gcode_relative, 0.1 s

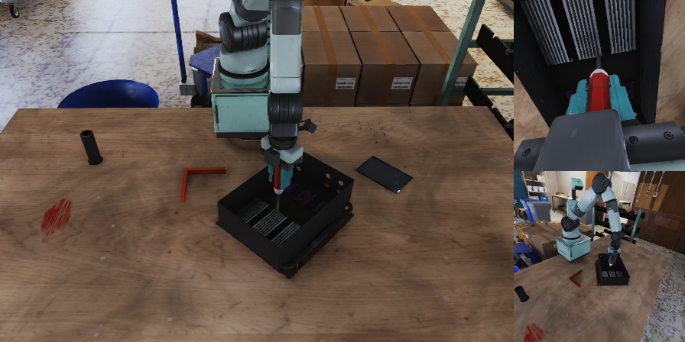R 402 67 159, 0 -1 -100, -69 -73 1, 27. Camera 1176 1 897, -74 1 -67, 1 100 0

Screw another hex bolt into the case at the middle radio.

G91 G1 X-0.5 Y0.5 Z0.6 A0.0 B0.0 C0.0 S0.1
